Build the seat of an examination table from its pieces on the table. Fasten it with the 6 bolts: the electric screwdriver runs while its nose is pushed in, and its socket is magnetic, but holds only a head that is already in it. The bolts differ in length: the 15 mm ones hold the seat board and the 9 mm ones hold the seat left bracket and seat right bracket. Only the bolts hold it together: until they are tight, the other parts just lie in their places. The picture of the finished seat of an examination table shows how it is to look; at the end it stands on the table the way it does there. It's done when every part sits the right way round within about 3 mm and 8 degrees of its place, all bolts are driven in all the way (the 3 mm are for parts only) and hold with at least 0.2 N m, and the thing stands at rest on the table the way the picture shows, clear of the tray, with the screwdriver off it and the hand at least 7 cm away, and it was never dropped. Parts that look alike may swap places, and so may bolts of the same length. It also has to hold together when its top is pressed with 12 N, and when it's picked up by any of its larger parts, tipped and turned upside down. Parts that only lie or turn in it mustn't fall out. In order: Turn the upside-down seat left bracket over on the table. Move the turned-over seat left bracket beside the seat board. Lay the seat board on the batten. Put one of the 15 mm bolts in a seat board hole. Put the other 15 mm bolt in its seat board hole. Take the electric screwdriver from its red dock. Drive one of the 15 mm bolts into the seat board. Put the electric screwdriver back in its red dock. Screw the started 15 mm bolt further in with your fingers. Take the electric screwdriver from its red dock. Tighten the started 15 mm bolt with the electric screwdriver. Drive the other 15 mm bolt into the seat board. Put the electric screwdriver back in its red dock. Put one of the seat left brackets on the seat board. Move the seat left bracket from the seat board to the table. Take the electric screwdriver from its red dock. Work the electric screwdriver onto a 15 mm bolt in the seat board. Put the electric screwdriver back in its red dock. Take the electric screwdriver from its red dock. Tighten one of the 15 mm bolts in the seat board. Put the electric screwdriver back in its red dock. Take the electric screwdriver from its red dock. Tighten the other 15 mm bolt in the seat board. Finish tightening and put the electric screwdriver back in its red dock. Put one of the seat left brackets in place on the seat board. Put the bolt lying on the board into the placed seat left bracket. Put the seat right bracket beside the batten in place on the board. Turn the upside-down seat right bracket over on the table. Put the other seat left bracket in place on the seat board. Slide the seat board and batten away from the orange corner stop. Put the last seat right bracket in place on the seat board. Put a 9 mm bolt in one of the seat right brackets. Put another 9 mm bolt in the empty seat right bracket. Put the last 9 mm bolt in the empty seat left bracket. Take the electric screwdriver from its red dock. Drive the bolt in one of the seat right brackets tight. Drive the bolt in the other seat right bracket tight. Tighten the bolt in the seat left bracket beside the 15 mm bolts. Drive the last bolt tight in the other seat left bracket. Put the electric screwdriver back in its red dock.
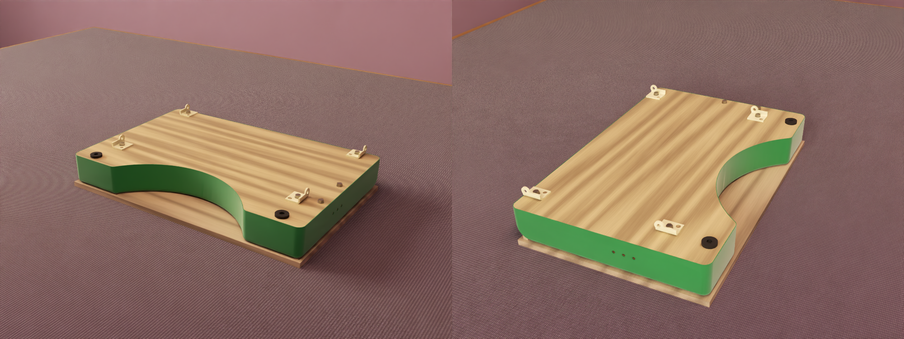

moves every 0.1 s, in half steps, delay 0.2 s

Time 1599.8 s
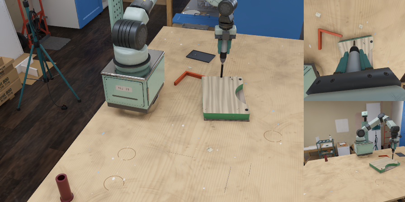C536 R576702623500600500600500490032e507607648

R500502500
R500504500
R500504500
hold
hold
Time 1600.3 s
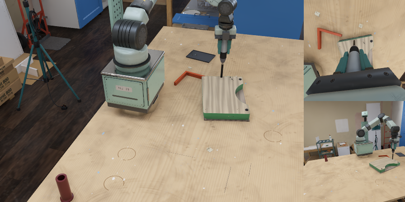C536 R576702623500600500600500490032e507606648

hold
hold
hold
hold
hold
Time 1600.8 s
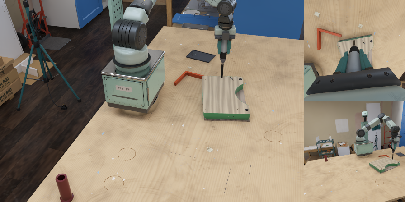C536 R576702623501600499600499490032e507607649

hold
hold
hold
hold
R497504499
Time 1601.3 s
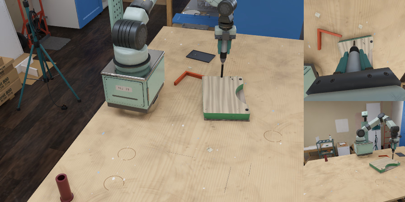C536 R576702624500600501600500490031e507606648

R498502501
hold
hold
R500502500
R499504498
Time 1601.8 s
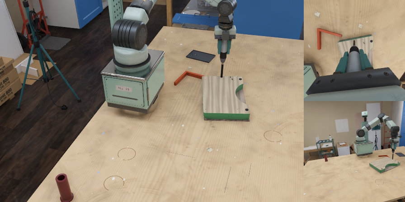C536 R576702624500600500600500490031e507606649

R500502500
hold
hold
hold
hold
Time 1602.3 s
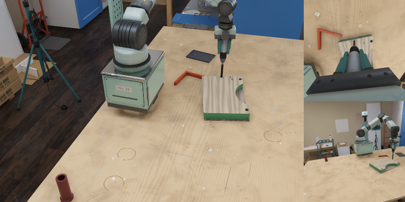C536 R576702624500600500600499490031e507607649

hold
hold
hold
hold
hold
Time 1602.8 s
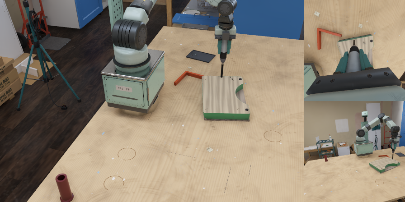C536 R576702623501600499600499490032e507607649

hold
R500502500
hold
R500504500
R500502500
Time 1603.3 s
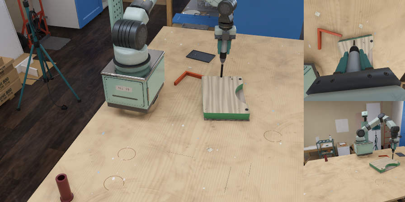C536 R576702623500600500600500490032e507607649

hold
hold
hold
hold
R501504502
